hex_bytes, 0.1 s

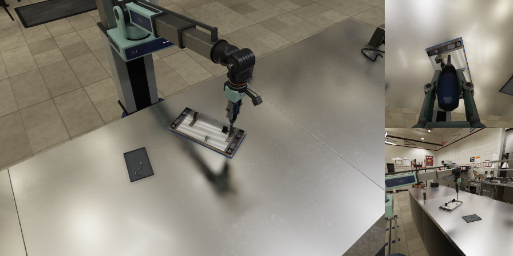R 153 693 701, 1 100 -1, -72 0 -69, 30. Base. Camera 1647, -1 74 67, 100 1 0

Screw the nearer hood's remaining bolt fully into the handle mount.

7E87FA7F77F67F6800FE3800800800
